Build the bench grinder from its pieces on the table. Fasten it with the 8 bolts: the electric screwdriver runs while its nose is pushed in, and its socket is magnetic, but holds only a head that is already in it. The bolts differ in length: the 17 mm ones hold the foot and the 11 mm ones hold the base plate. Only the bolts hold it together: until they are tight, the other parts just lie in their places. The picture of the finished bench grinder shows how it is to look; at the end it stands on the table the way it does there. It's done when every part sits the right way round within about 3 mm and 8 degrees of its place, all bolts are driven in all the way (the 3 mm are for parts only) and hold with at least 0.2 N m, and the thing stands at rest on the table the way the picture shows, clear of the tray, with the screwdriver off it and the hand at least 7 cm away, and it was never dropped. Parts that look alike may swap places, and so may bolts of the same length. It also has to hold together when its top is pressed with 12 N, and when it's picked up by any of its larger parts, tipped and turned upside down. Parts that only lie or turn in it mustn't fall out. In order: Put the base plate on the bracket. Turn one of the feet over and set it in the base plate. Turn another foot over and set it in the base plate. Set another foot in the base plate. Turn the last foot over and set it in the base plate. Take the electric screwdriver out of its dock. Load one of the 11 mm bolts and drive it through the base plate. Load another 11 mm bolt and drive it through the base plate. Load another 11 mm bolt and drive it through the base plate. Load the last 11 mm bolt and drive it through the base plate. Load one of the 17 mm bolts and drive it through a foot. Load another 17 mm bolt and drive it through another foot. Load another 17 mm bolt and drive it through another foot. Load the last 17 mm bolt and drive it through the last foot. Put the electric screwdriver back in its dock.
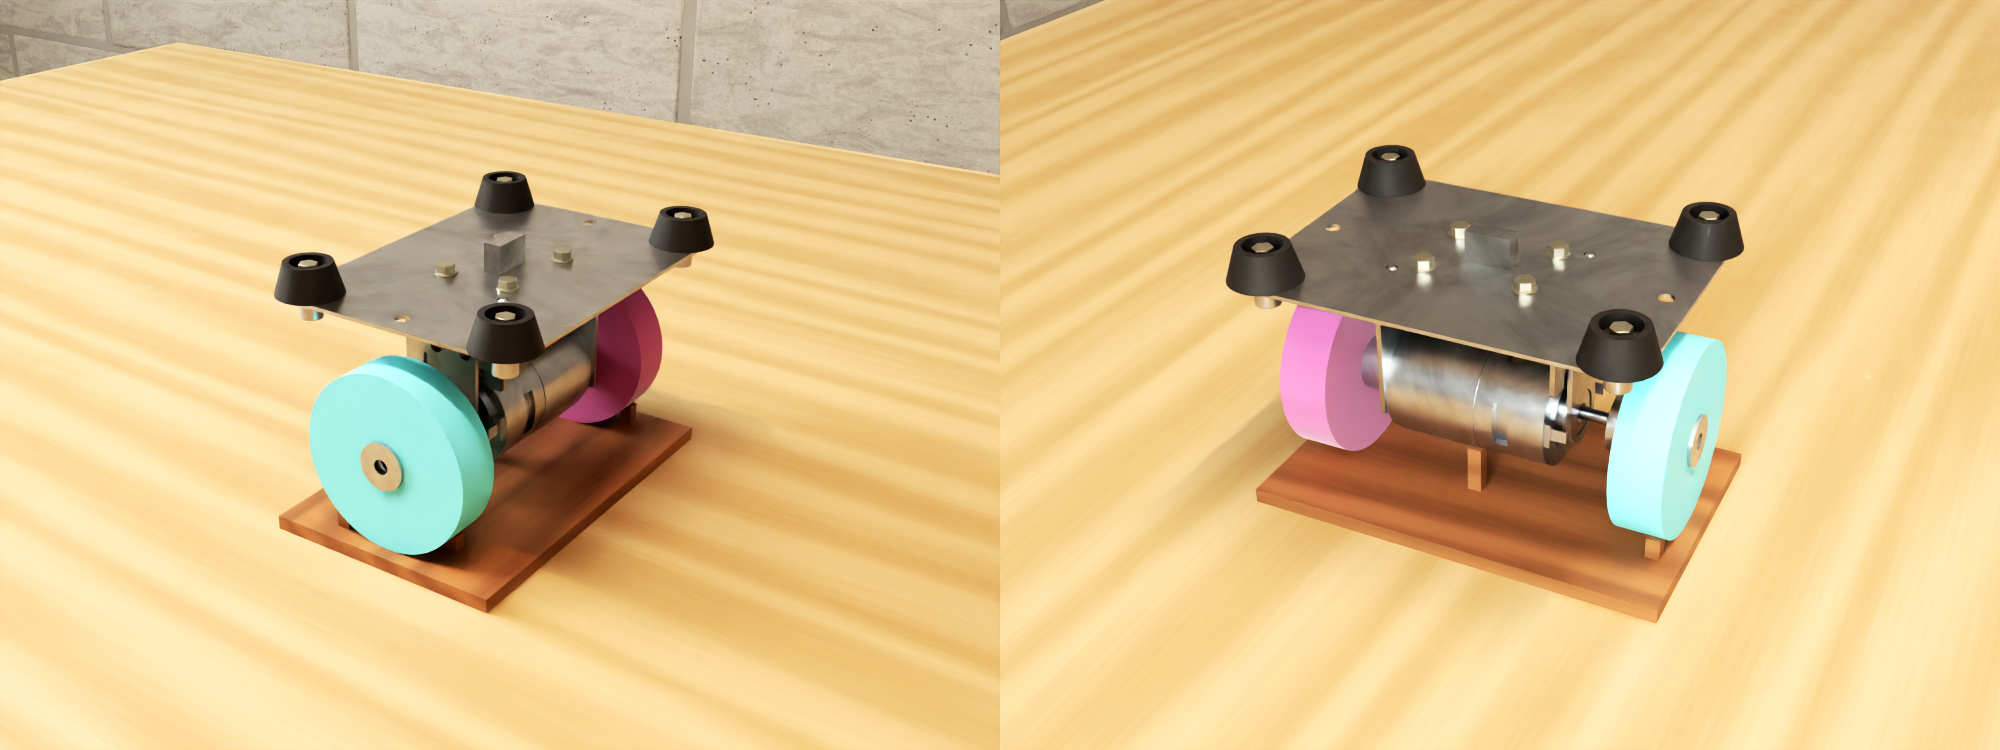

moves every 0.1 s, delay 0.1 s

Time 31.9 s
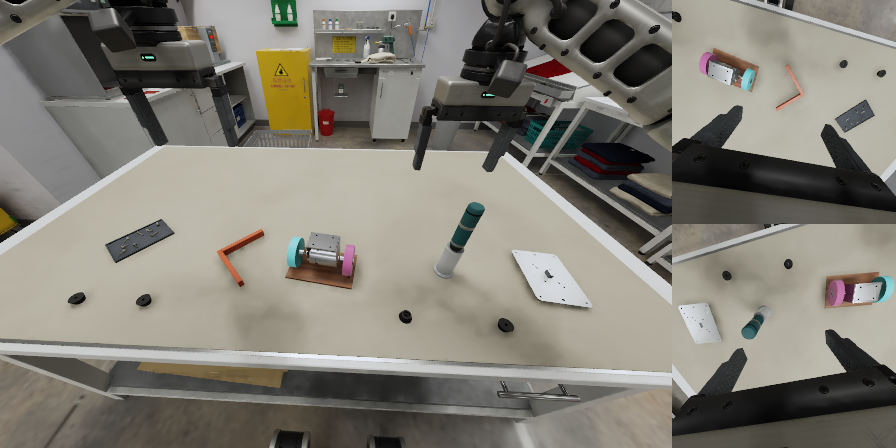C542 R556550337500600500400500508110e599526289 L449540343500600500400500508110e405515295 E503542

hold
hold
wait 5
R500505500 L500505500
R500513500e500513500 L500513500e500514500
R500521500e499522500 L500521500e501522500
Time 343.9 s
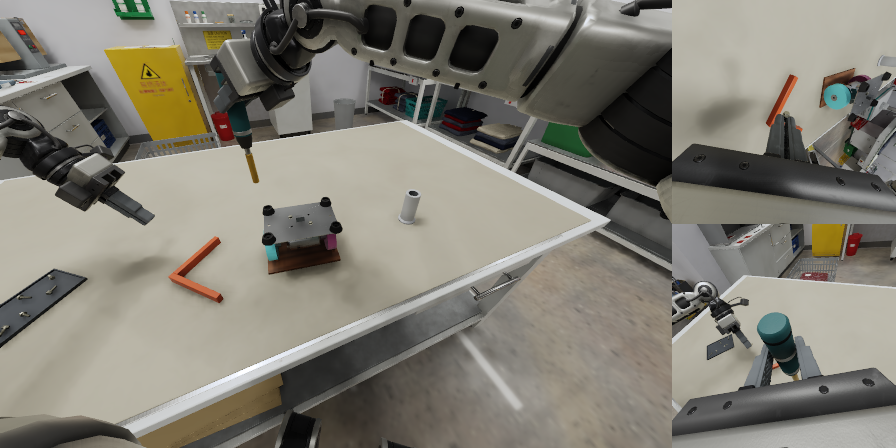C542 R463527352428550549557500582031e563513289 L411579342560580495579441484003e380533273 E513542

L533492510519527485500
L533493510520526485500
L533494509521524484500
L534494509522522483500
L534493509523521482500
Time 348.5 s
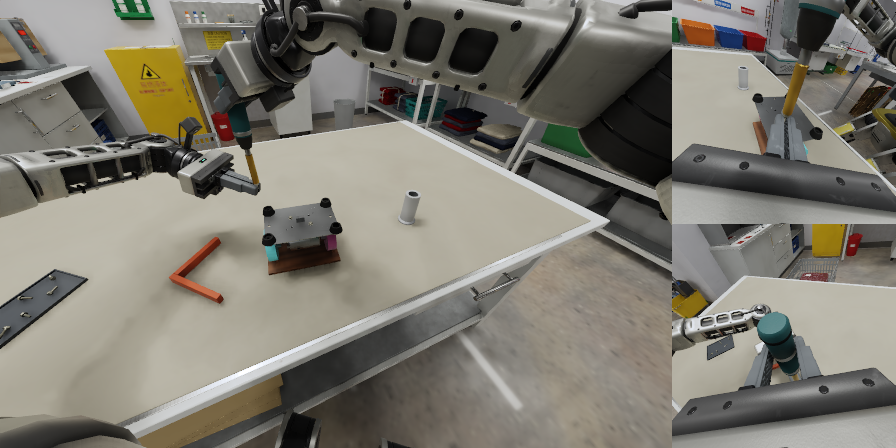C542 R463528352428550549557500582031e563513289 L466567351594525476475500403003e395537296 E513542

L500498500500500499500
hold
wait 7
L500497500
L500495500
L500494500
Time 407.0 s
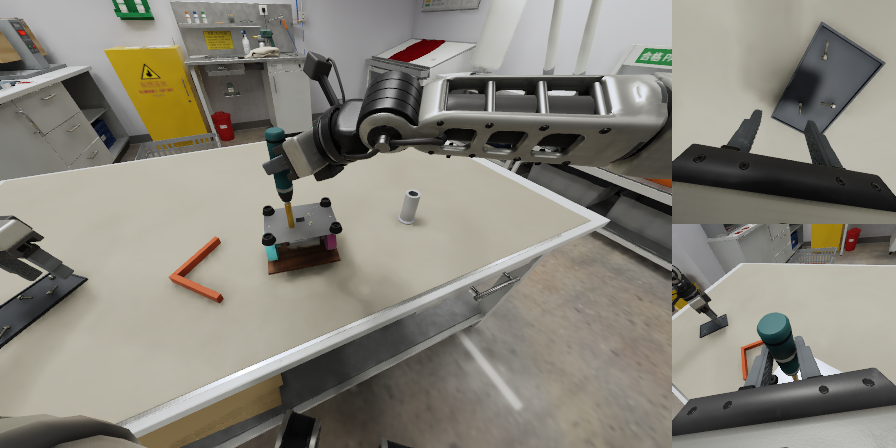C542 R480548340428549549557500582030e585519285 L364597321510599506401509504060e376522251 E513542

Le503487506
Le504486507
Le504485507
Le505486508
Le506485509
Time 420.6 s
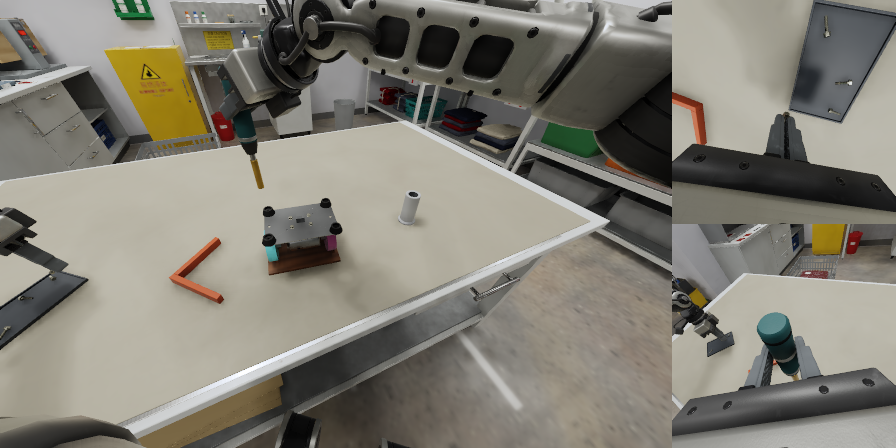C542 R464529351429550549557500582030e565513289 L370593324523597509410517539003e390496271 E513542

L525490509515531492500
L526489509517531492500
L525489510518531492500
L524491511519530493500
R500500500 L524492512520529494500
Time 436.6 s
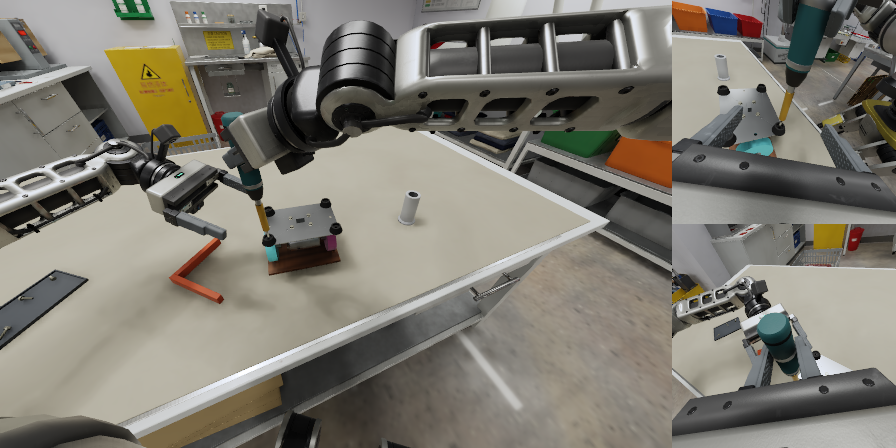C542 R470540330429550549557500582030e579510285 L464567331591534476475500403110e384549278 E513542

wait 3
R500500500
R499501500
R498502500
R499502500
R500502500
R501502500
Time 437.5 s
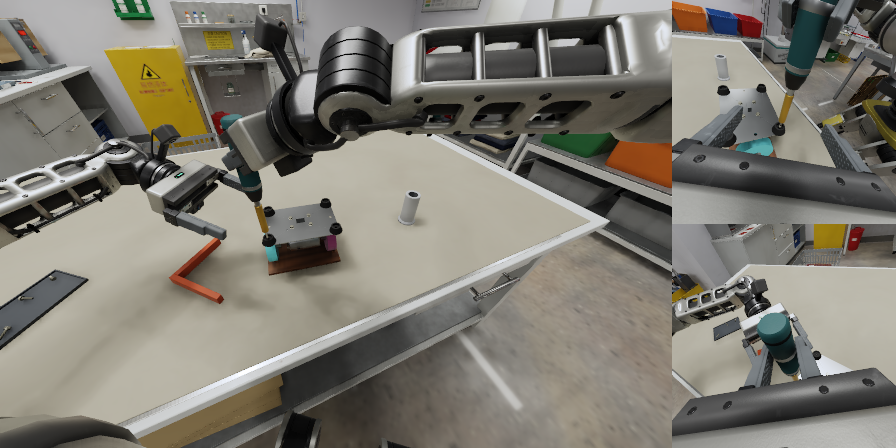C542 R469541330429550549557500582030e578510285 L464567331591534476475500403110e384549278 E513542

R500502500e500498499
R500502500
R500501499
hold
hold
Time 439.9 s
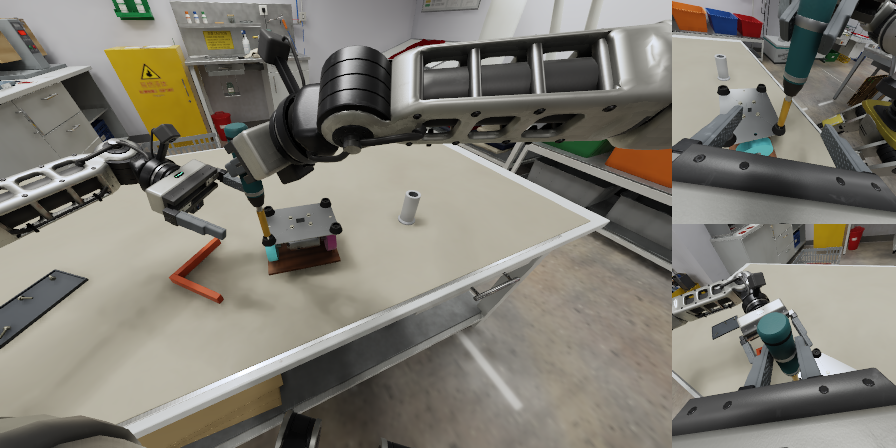C542 R470543330429550549557500582030e579511285 L464567331591534476475500403110e384549278 E513542

R500502500
R500502500
hold
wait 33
L499500500
L495498501
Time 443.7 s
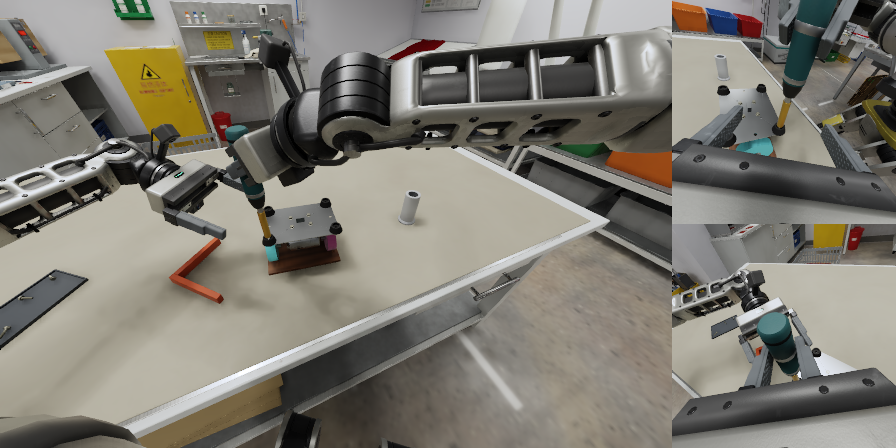C542 R470544330429550549557500582030e579512285 L464566331591534476475500403110e384549278 E513542

L489497502
R501500500 L479496504499499501500
L469496506496497502500
R501500499 L465498506490493504500
L465501504485489506494
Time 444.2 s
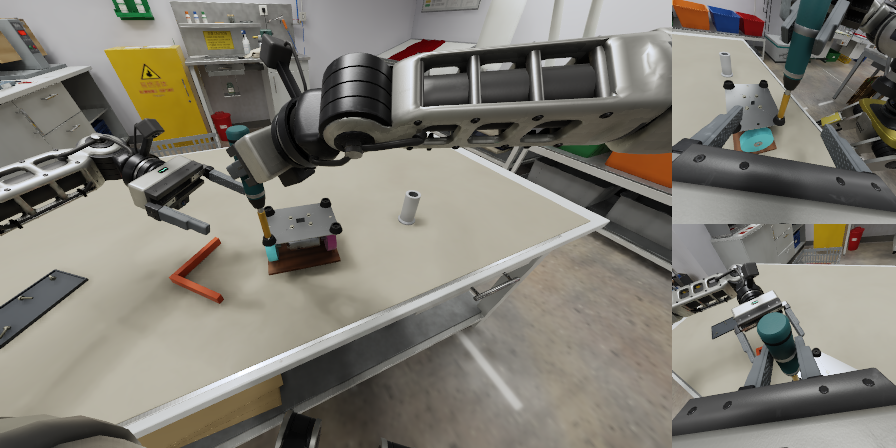C542 R470544330428550549557500582030e579512285 L455565333591535477477497403110e382546277 E513542

R501501499 L467506501479485509500
R502501499 L469510499474482511495
L471513497472480511500
R501502499 L471513496472479511496
R500504500 L470513495472478512500
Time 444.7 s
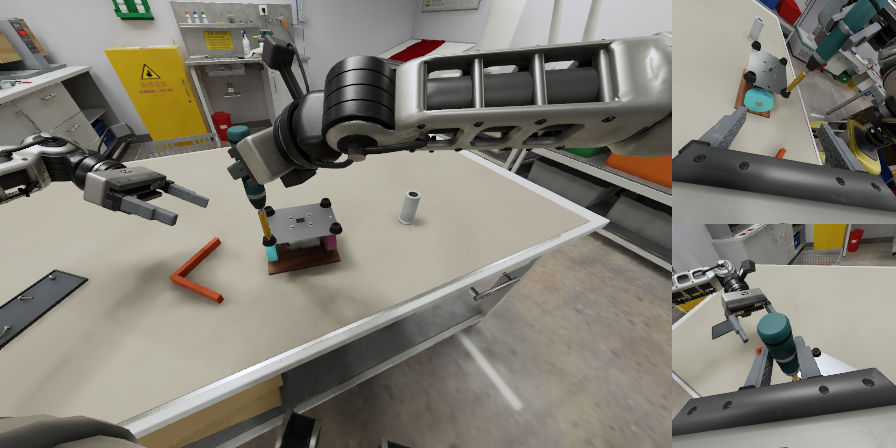C542 R470544330428549549557500582030e580512285 L438569334589544488508458410099e379535269 E513542

R499506500 L469513496473477512496
R499506500 L469513495473477511500
R500506500 L469513495474476511496
L468513494475476511500
L466513493475475511496
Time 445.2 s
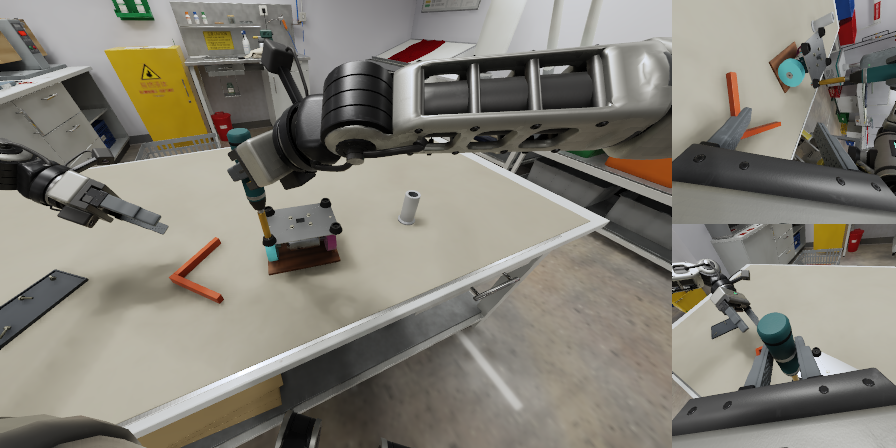C542 R470545330428549550557500582030e579513286 L421575332580559499552429453087e378522263 E513542

L464513492476474511500
R499505500 L464514491477473511496
L463514491478473512500
R499505500 L462514491479472512496
L461514491480471512500
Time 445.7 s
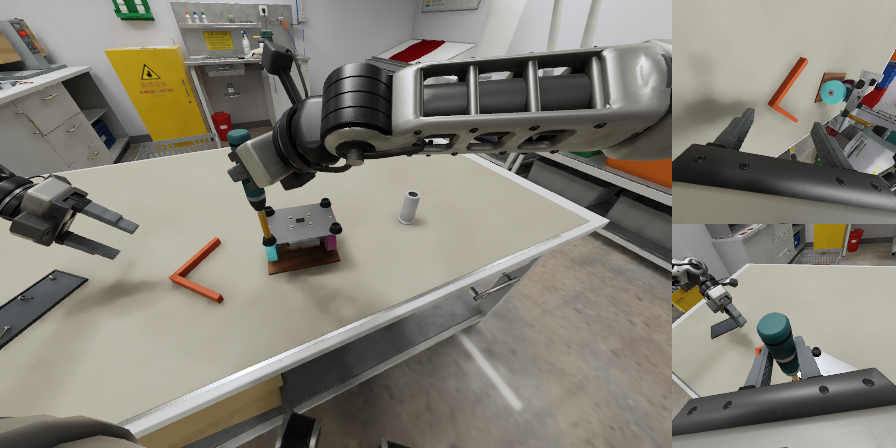C542 R470545330428549550557500582030e579513286 L402583328564576505575436516079e380511261 E513542

R500506500 L462513490481471512495
L461513489482470513500
L461513489484469513496
L460513489485469514500
L458514488486469514495
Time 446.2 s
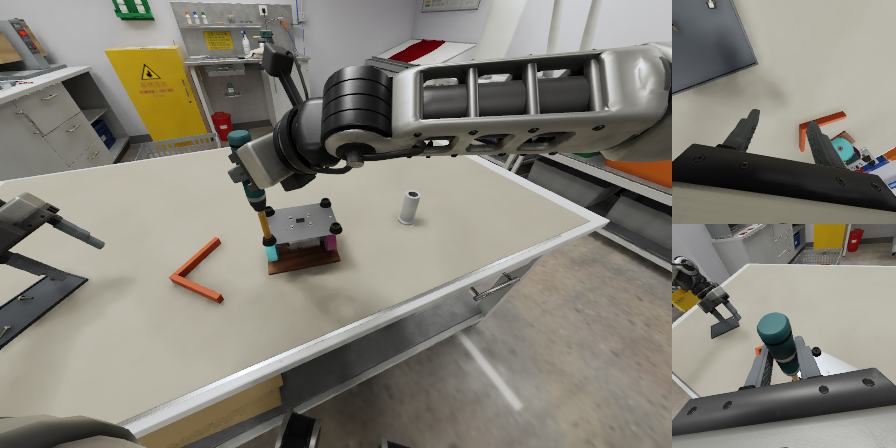C542 R470545330428549550557500582030e579513286 L381590323541591507560468573066e385502263 E513542

R500506501 L457515488488468515500
L457514487490468515496
L460512489492471515500
L464511490494474514500
L473508493496481511500
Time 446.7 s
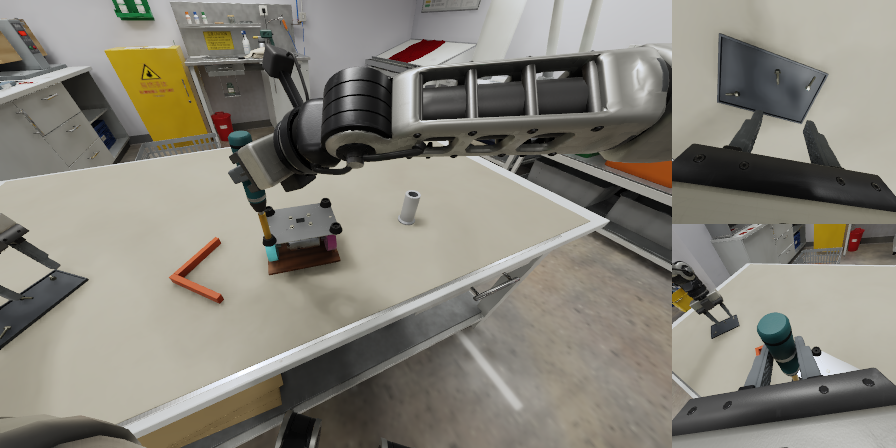C542 R470546330428549549557500582030e579514286 L358597317512599503514496599057e389499271 E513542

R499505500 L483505496498488507500
L492502499499494504500
L497501499500498501503
R500505500 L500500500500500500500
L500500500500500500496
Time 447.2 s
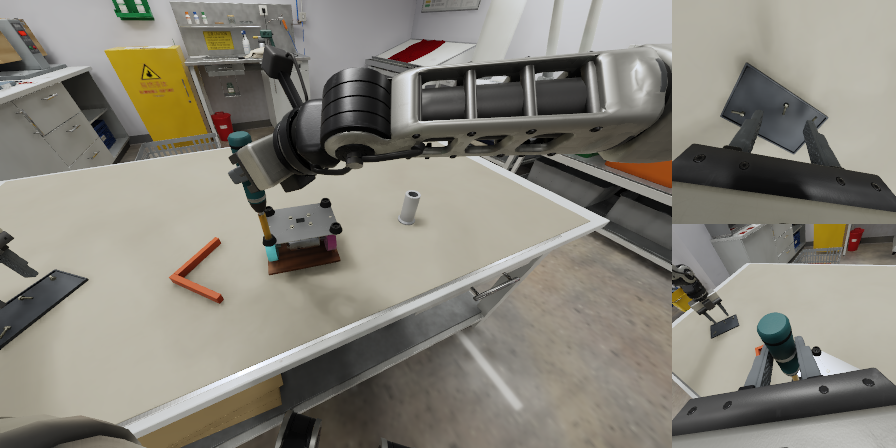C542 R470546330428549549557500582030e579514286 L350599315500600500493500600060e390499275 E513542

hold
R500505500
hold
R500506500
hold
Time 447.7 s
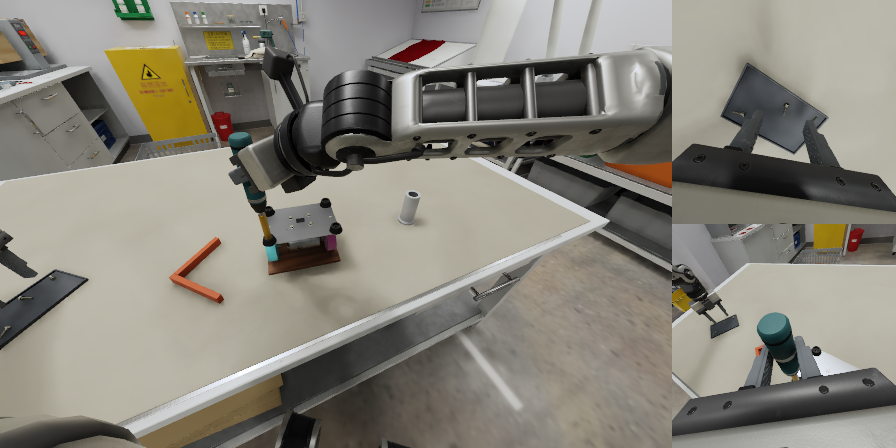C542 R470546330428549550557500582030e579514286 L350599315500600500492500600056e390499275 E513542

hold
R499505500
hold
R499505500
R500506501
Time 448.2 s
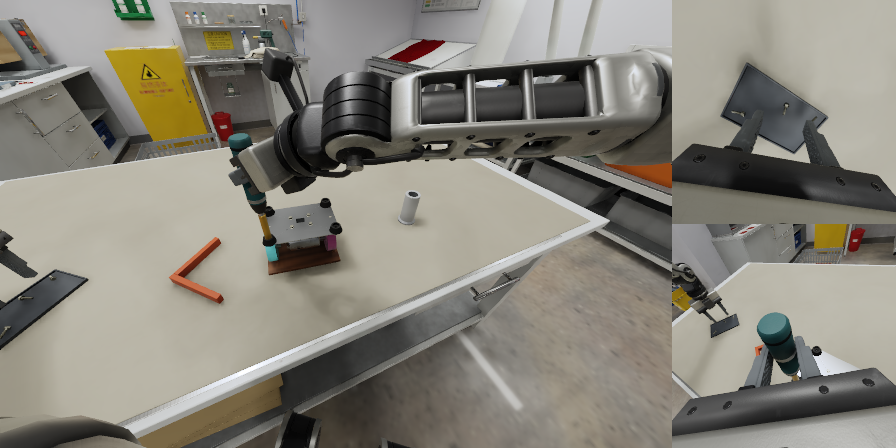C542 R470546330428549549556500583030e579514286 L350599315500600500493500600056e390499275 E513542

hold
R499505500
hold
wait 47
L500503501500501500478
R499504500 L500508500500502500500
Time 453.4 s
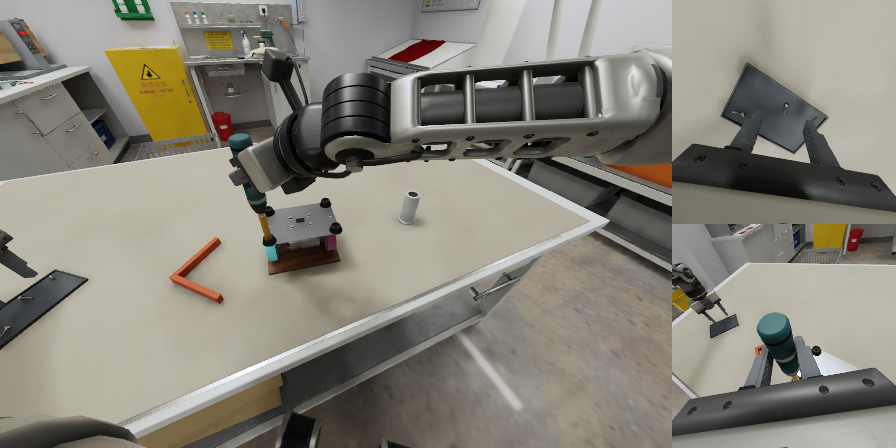C542 R470547330428549550557500582030e579514286 L350599315500600500493500600056e390499275 E513542

R499502500 L500513500500502500460
R500500501 L500516500500502500476
R500498501 L500515500500502500500
R500495500 L500511500
R500492500e498491498 L500507500
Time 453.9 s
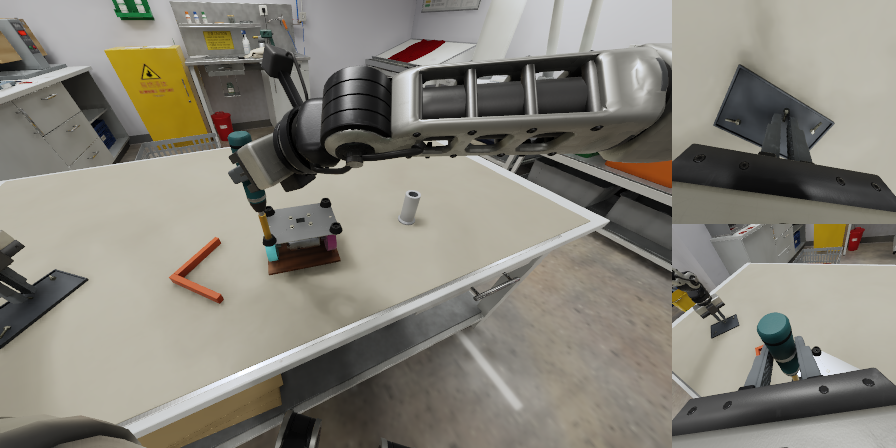C542 R470546330428549549557500582030e579513286 L350605315500600500496500600010e389503275 E513542

R500487500 L500503500
R501482499 L500501499500500500497
R501484499
R500485500 L500501500500500500495
R500488500
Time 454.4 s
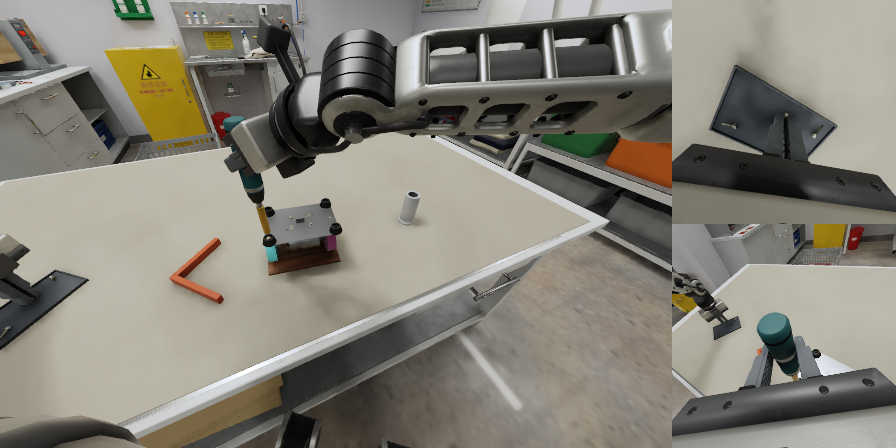C542 R470540330429550549557500582030e579509284 L350607314500600500497500600004e388505276 E513542

R500492501
hold
hold
hold
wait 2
L500499500
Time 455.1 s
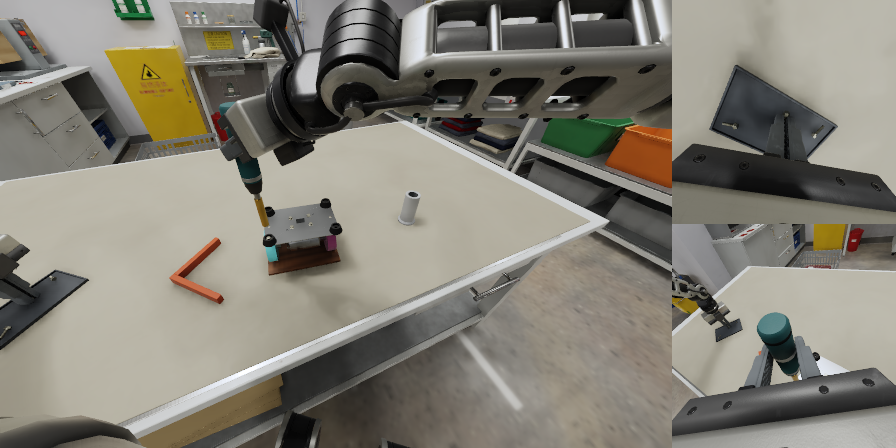C542 R470537330429550549557500582030e579508284 L350607314500600500497500600003e388505276 E513542

L500496500
L501488500
R500499499 L501481500
L500480500
L500485500
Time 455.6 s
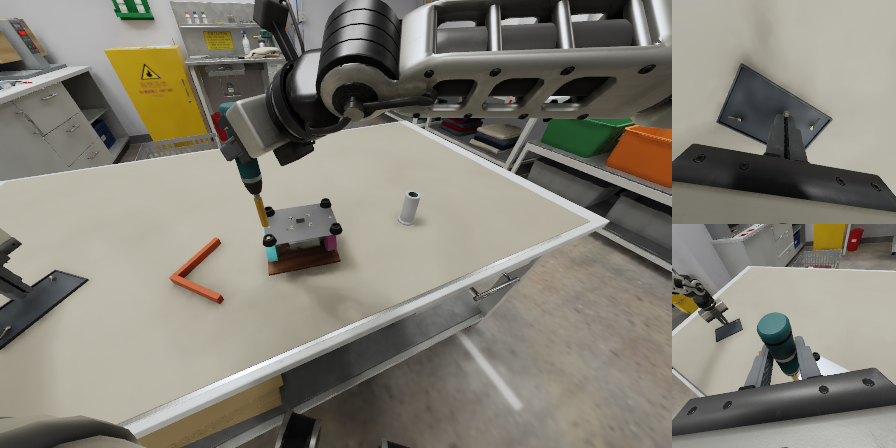C542 R470537330429550549557500582030e579508284 L350602314500600501497499600003e389501275 E513542

L500492499
hold
hold
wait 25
R500499502 L501499501500501499500
R498497507 L506497502501504497500
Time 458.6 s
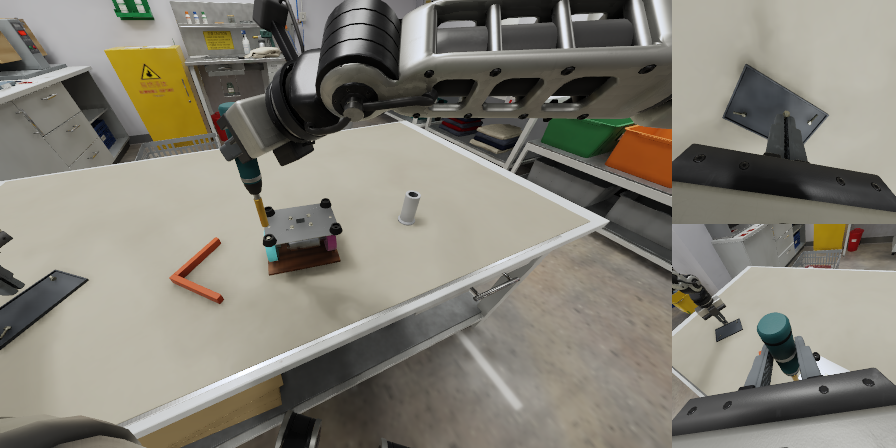C542 R470537330429550549557500582030e579508284 L350599314500600500497500600003e390499274 E513542

R495494514 L513495505502509494500
R491489525 L522491508504515491500
R489486535 L530487512507521487500
R487486538 L537485515510526484500
R488487535 L541484517512529483500
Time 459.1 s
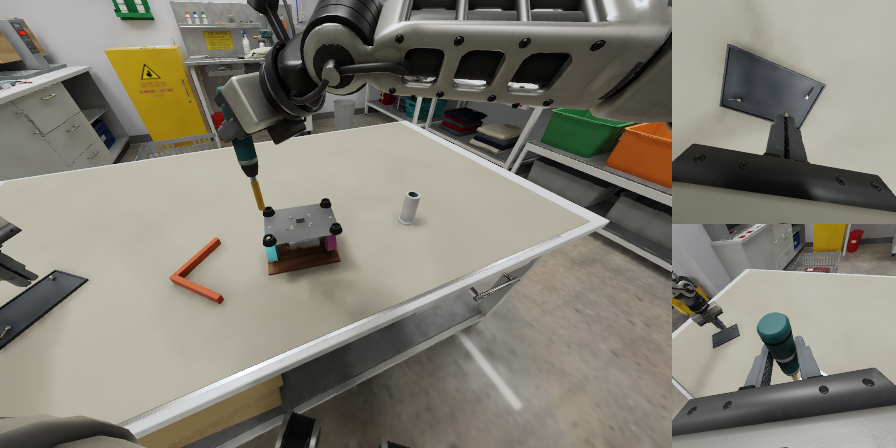C542 R467533340429550549557500582030e573509286 L359595318514599505518493598003e388498269 E513542

R491489526 L541484518514529484500
R496492515 L540485518515529484500
R499496506 L541486519517529485500
L541487519519528486500
L541488518520527487500
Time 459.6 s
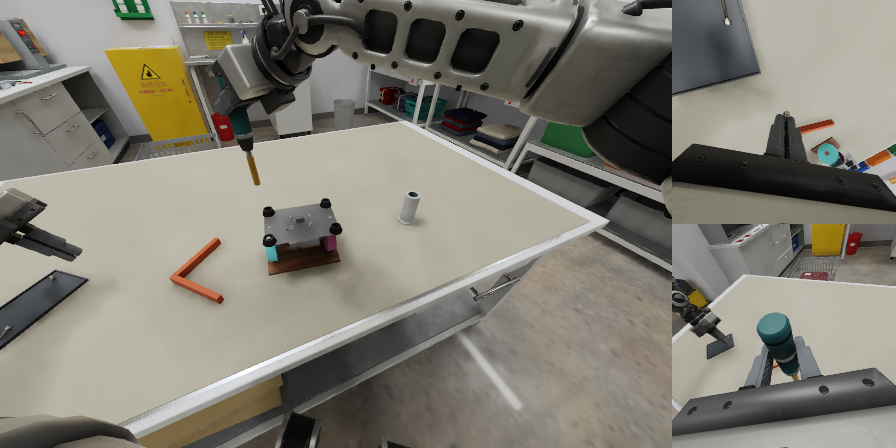C542 R463528352429550549557500582030e564512289 L381587327547587512558459570003e383505262 E513542

L541489517521527487500
L540489517522526488500
L539489517524525488500
R500499500 L539490517525524489500
L539491518525524489500
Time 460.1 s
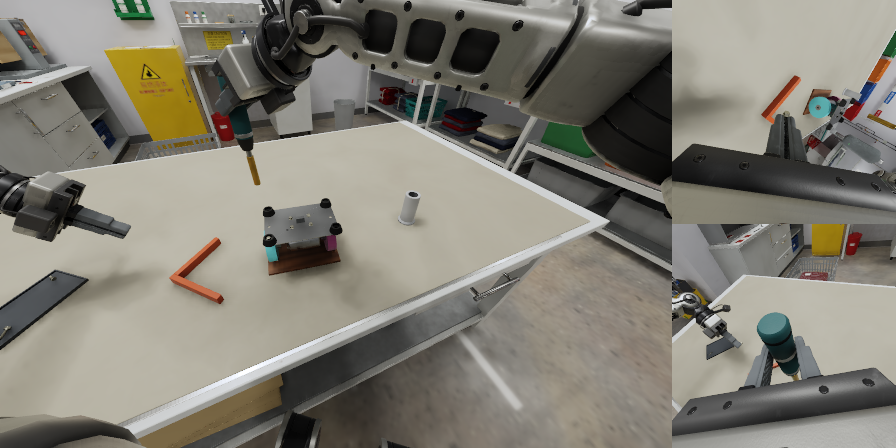C542 R463528352429550549557500582030e564512289 L403581335572568513566427515003e378518262 E513542

L537491516526523489500
L535491515527522489500
L536491514528521490500
L537493514528521490500
L536493514528520490500
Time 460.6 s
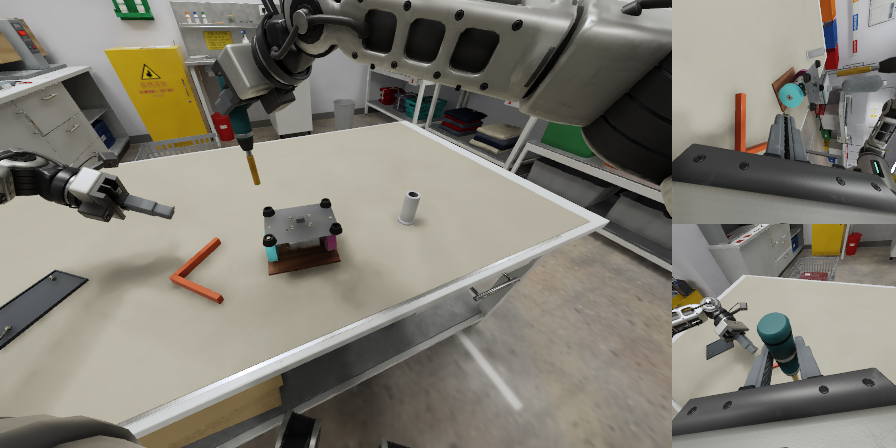C542 R463528352429550549557500582030e563512289 L423576343589546506543423452003e379536269 E513542

L535493514529519489500
L535494512529519489500
L535496511529518489500
L534497510529517489500
L533497509528516489500
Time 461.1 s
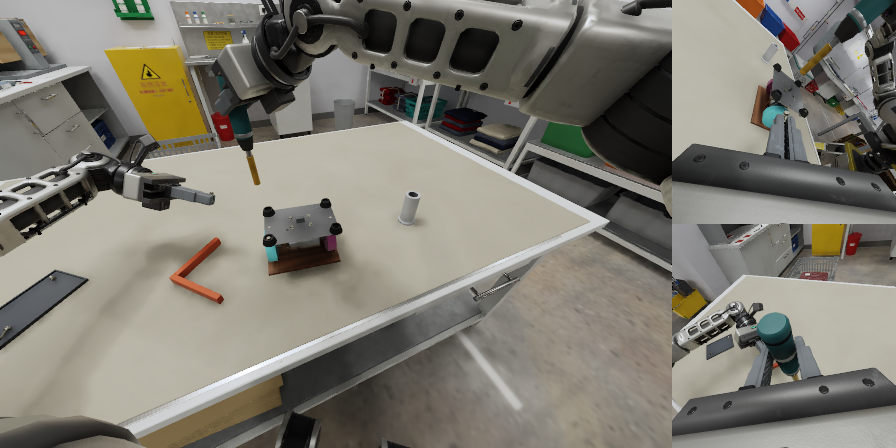C542 R463528352429550549557500582030e563512289 L443573350596526491503456410003e388555282 E513542

L532496507525514490500
L530497504520511492500
L526497500514507495500
L523497497508504497500
L520497496
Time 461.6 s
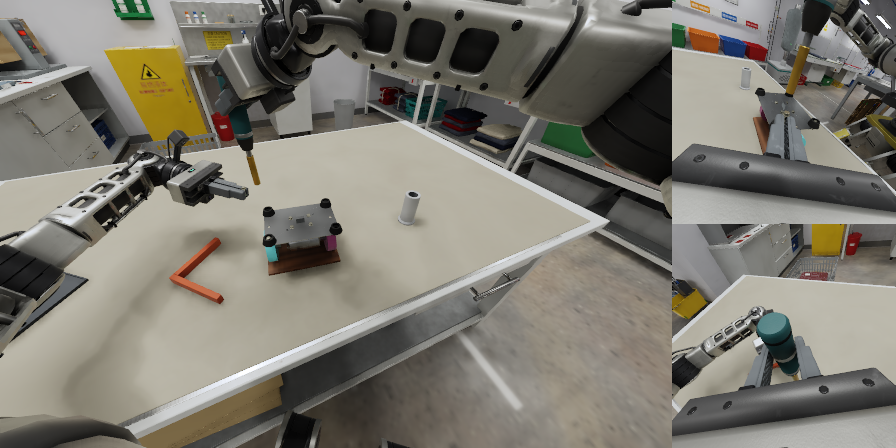C542 R463528352429550549557500582030e563512288 L459571352596516477477497403003e400564293 E513542

L516498496
L510498497
L504498498
hold
L500499500
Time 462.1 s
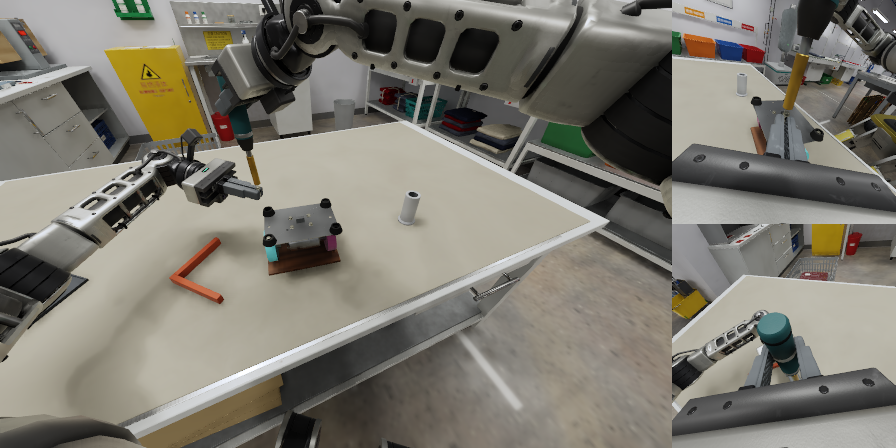C542 R463528352429550549557500582030e563512289 L466570350596516476475500403003e400566292 E513542

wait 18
L501499500
L501498500
L500497500
hold
L500498500
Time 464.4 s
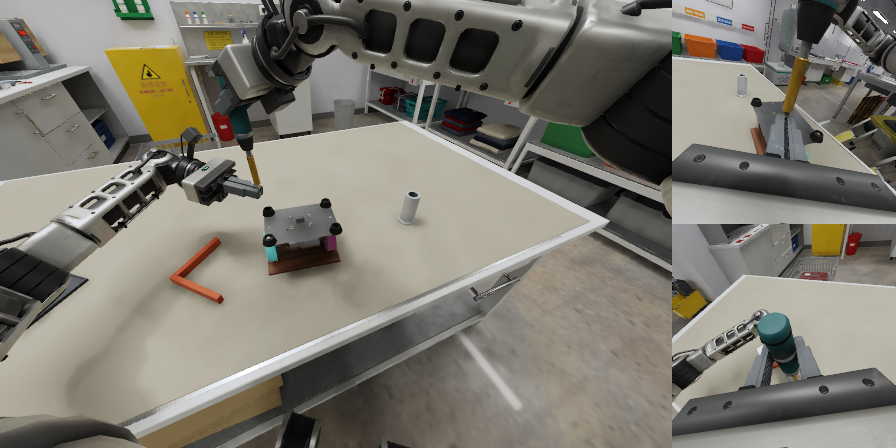C542 R463528352429550549557500582030e563512289 L467569350596516476476500403003e400565293 E513542

L500497500
L500496500
hold
hold
hold
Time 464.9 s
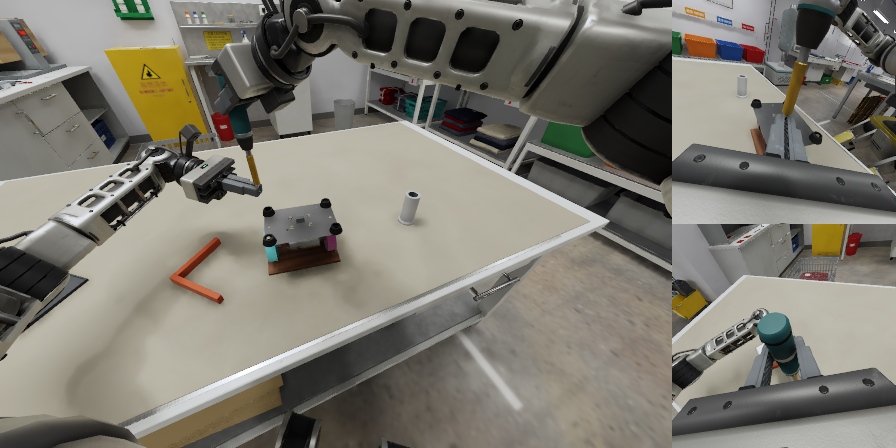C542 R463528352429550549557500582030e563512289 L467568350596516476476500403003e400565293 E513542

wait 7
L500499500500501499500
L500497500
L500496500
L500495500
L500494500
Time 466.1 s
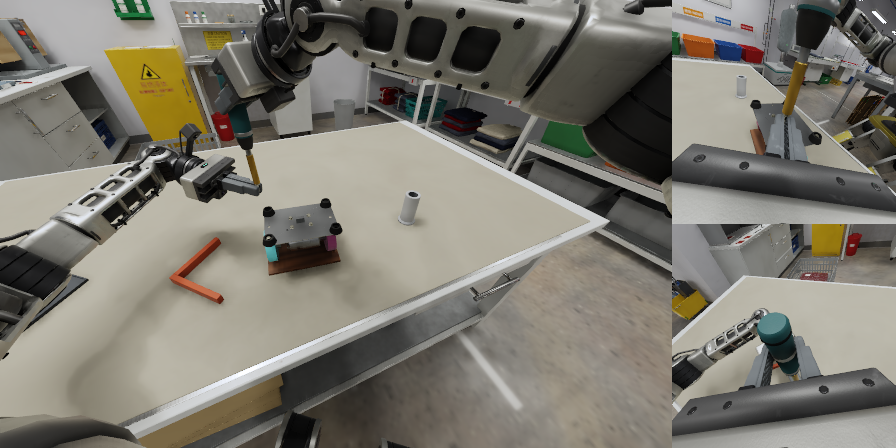C542 R463528352429550549557500582030e564512288 L467567350596516475475500403003e400565293 E513542

hold
L500495500
hold
hold
hold
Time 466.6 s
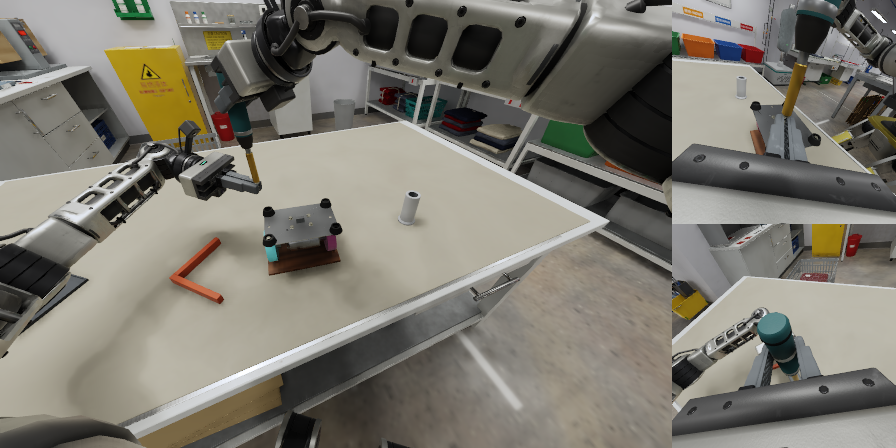C542 R463527352428550549557500582030e564512288 L467566350595516475475500403003e400564293 E513542

hold
hold
hold
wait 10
L500499500500500500514
L500500500500500500506
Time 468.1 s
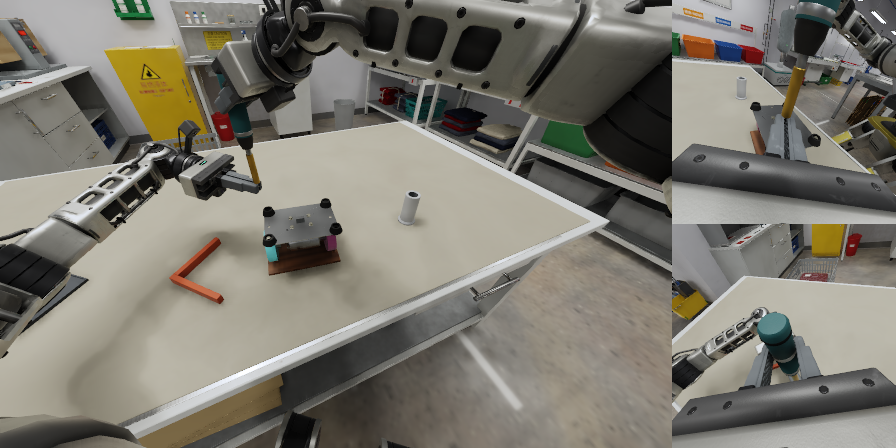C542 R463528352428550549557500582030e564512288 L467566350596516475475500403003e400565293 E513542

L500501500500500500515
L501505500
L500505500500500500520
L499504500
R501499500 L497502500500500500531
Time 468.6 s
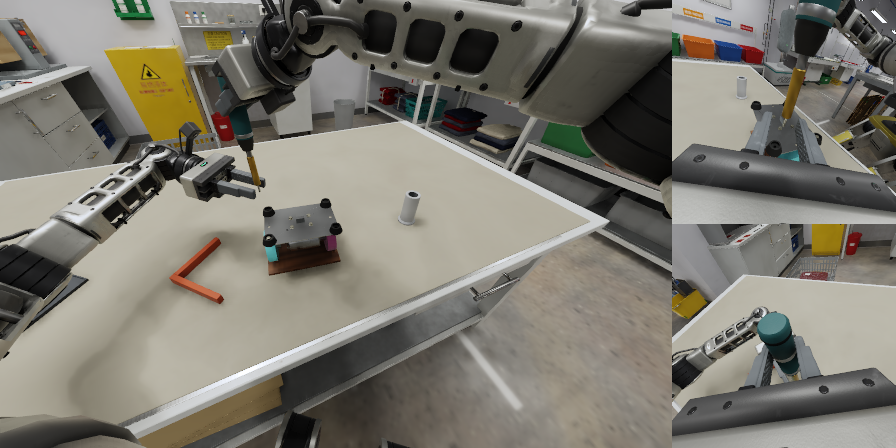C542 R463528352429550549557500582030e563512289 L467567350596516475475500403034e401565293 E513542

R504499498 L497501500500500501500
R509500496 L500500499500500502515
R517501494 L510500496500500503500
R525502491 L519500493501500503507
R531503490 L525500490501500504500
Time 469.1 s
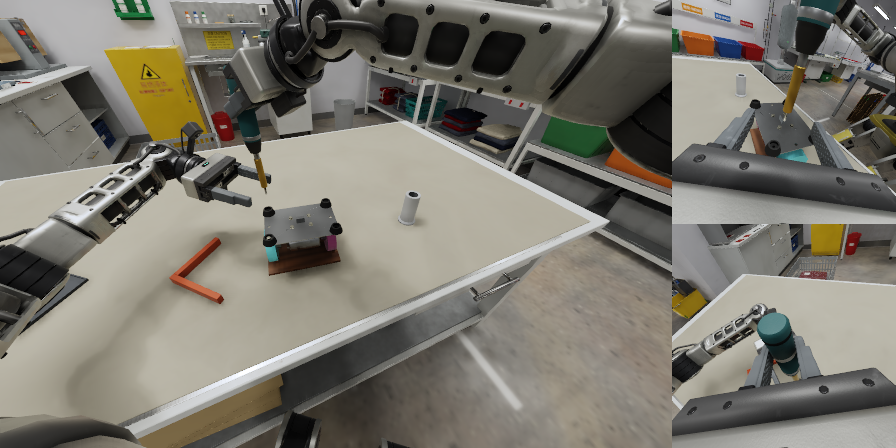C542 R468529350429550549557500582030e568512288 L469567349595519475475500403085e400565293 E513542

R534503489e535498491 L528499489501500505508
R534504488 L529499489501500505500
R534504487 L529499488501500504507
R534505487 L529499488501500504500
R534504487 L529500489501500505507
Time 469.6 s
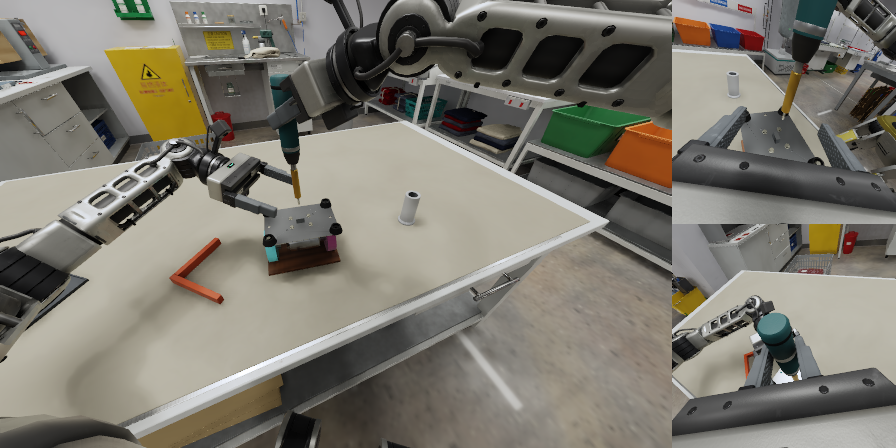C542 R486531343429550549557500582030e586512282 L483567343593527475475500403100e400565293 E513542

R533504488 L528499490502500504500
R530505490 L525499491501500504503
R523509492 L518500494501499503500
R515513494 L511500496
R508514497 L505500498500500501500
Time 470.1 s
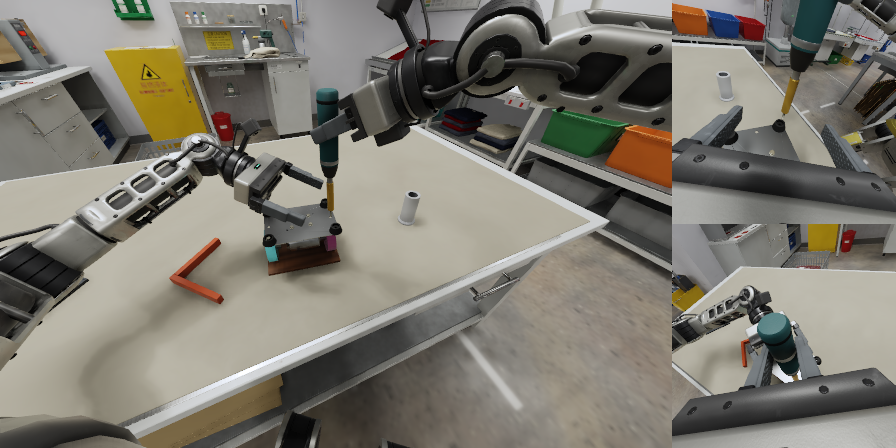C542 R501535337429550549557500582030e601516275 L496567338591534477475500403110e403565295 E513542

R503512499
R501508500
R500505500
hold
hold
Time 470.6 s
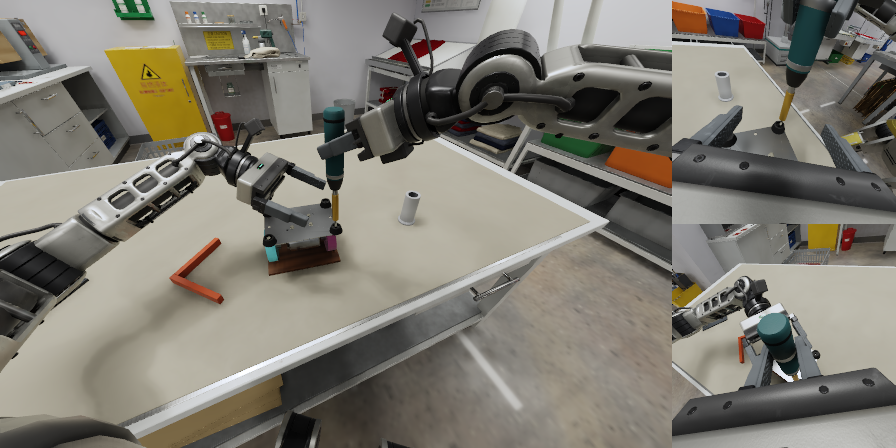C542 R503540337429550549557500582030e604519274 L497567338591534476475500403110e403565296 E513542

hold
hold
hold
R500500500
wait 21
R501500500
R502501501
R502502501
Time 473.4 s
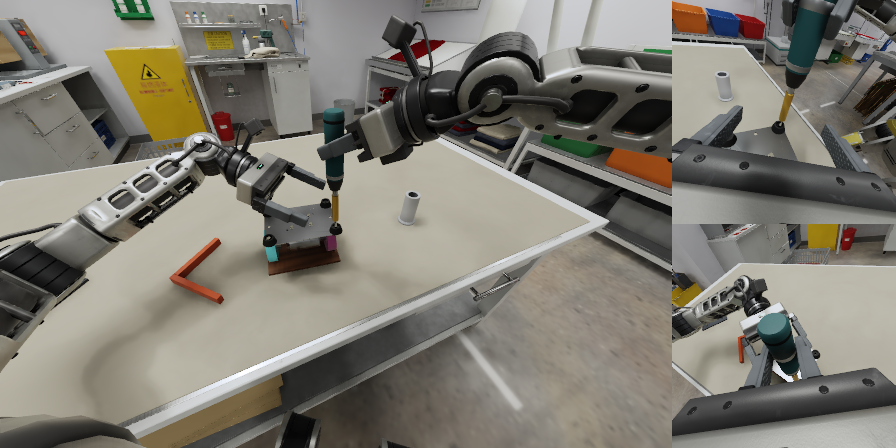C542 R503541337429550549557500582030e604519274 L497567338591534476475500403110e403565296 E513542

R501502501
R500502500
R499501500e499497499
R499501500 Le498498500
R499502500
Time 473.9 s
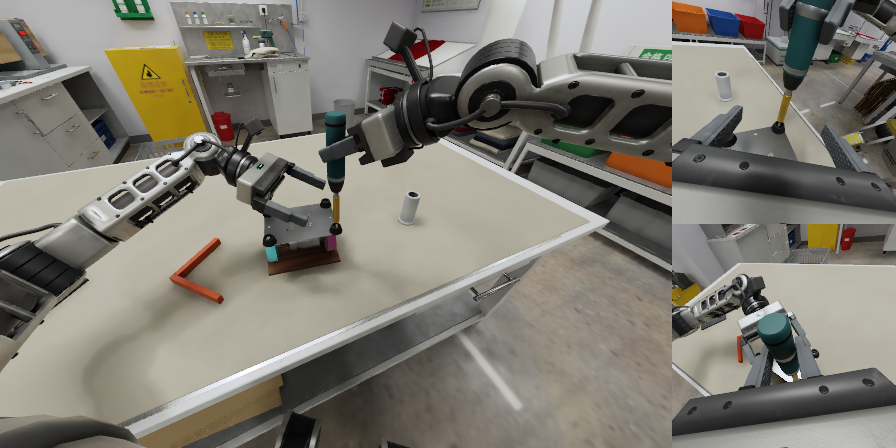C542 R503541338429550549557500582030e604519273 L497567338591534476475500403110e403565296 E513542

hold
R500503499
L500500500
hold
hold
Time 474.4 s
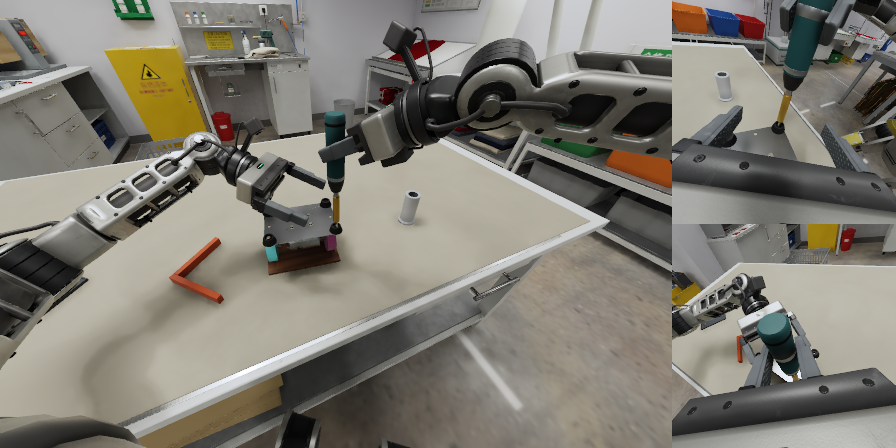C542 R503541337429550549557500582030e604519273 L497567338591534476475500403110e403565296 E513542

hold
L500500500
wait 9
R500501500
R500499500
R500498500
hold
R500499500
hold
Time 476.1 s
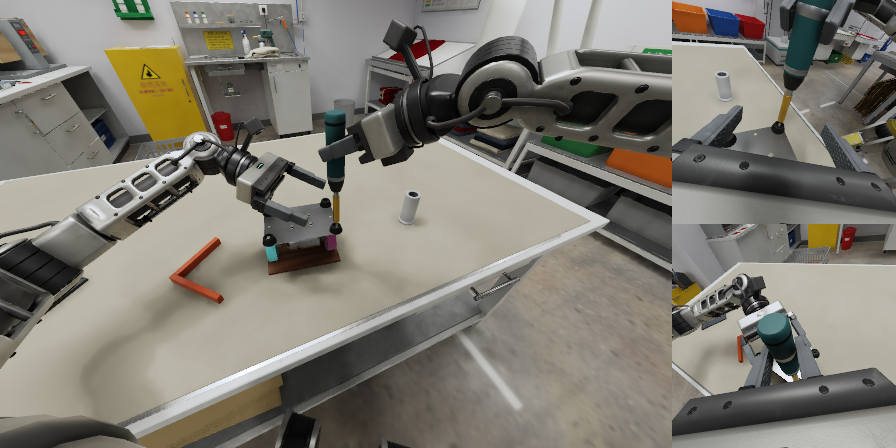C542 R503541337429550549557500582030e604519273 L497567338591534476475500403110e403565296 E513542

R500500500
R500500500
R500501500
R500502500
hold
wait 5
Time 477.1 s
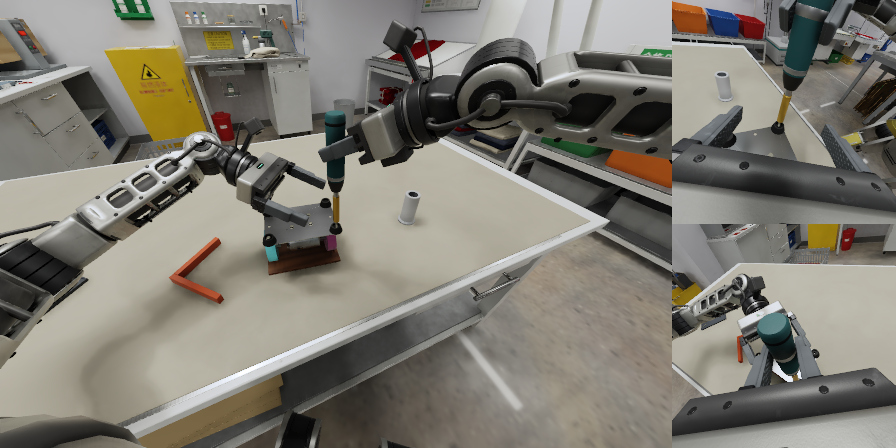C542 R503541338429550549557500582030e604519273 L497567338591534476475500403110e403565296 E513542

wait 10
R499500500
R499498500
hold
hold
R500499500
hold
R500500500
R500501500
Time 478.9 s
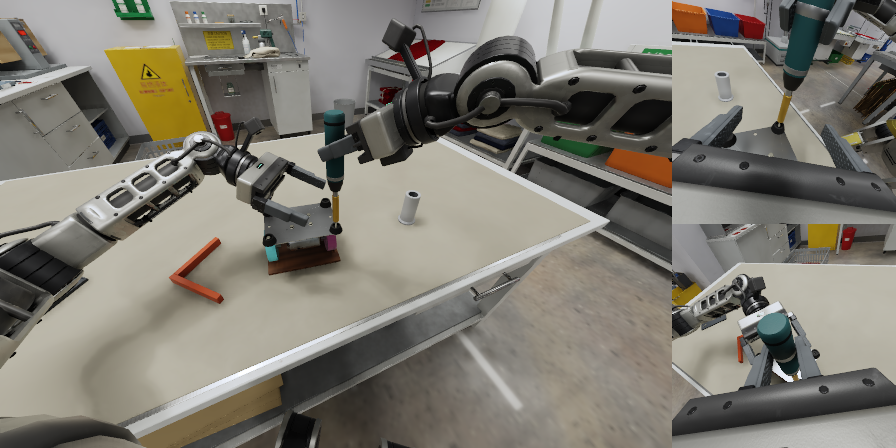C542 R503541338429550549557500582030e604519273 L497567338591534476475500403110e403565296 E513542

hold
R500501499
hold
hold
hold
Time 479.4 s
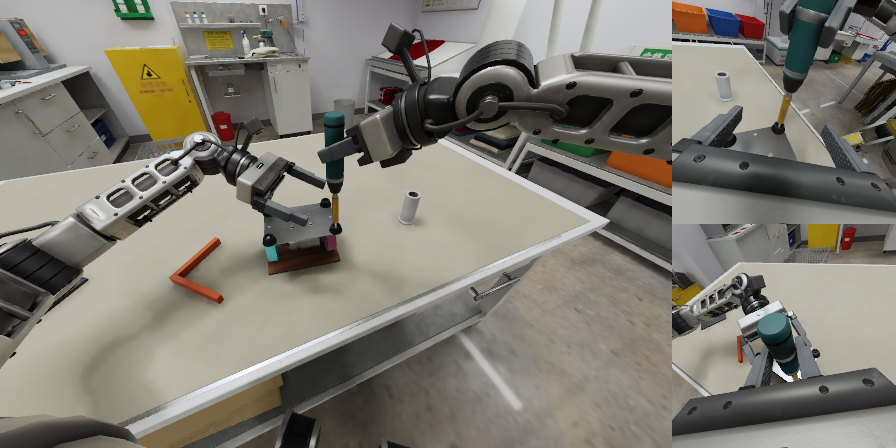C542 R503542337429550549557500582030e604519273 L497567338591534476475500403110e403565296 E513542

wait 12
R500500500
R500501499
R499503499
R500504499
R500503499
R500502500
